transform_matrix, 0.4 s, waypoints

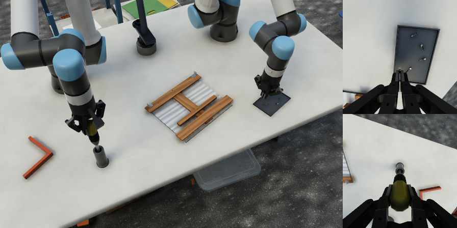R 538 -405 234, 0 0 -100, 28 -96 0, 32. L 551 321 58, -8 4 -100, 91 40 -6, 2. Camera 1210 -422 1073, -56 26 -78, 43 90 -1
right matrix: 0.961 0.276 0.001 0.538 0.276 -0.961 -0.004 -0.405 -0.001 0.004 -1.000 0.234; gripper: 0.032
left matrix: -0.399 0.913 -0.085 0.551 0.914 0.403 0.037 0.321 0.068 -0.062 -0.996 0.058; gripper: 0.002

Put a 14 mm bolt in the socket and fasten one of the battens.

right matrix: 0.960 0.277 0.053 0.515 0.275 -0.961 0.027 -0.372 0.058 -0.011 -0.998 0.293; gripper: 0.022
left matrix: -0.683 0.664 -0.304 0.524 0.687 0.725 0.040 0.244 0.248 -0.182 -0.952 0.069; gripper: 0.000
